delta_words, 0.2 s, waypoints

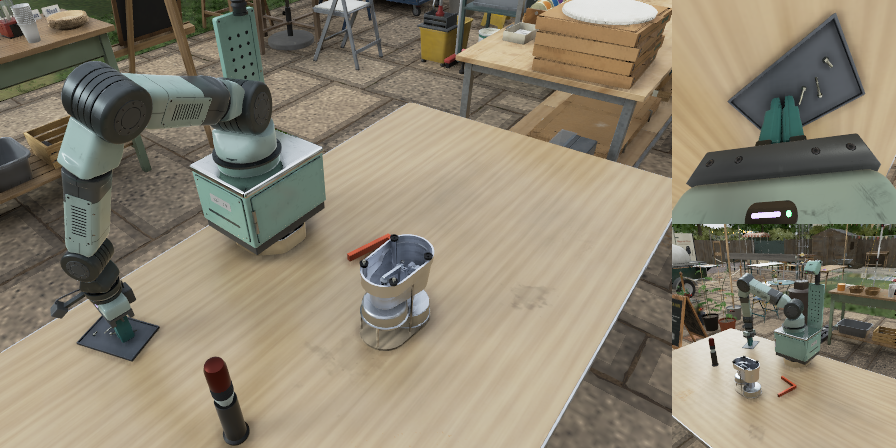R -504 833 709, 0 100 0, -70 0 72, 6. Camera 848, -3 62 79, 100 5 0

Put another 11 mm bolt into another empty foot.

R up 2 close 6
